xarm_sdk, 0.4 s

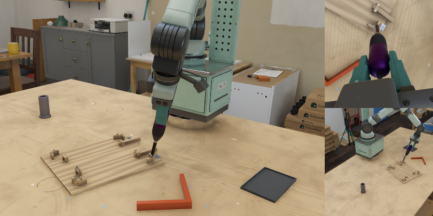R 415 153 185, -30 -27 -91, -85 -36 39, 34. Camera 1094 614 485, -78 -53 -33, -57 82 2
arm.set_servo_cartesian([415.5, 152.7, 184.7, 157.1, -7.1, -64.4])
arm.set_gripper_position(312)

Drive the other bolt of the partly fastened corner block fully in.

arm.set_servo_cartesian([407.7, 142.0, 205.5, 161.1, -5.1, -64.8])
arm.set_gripper_position(0)
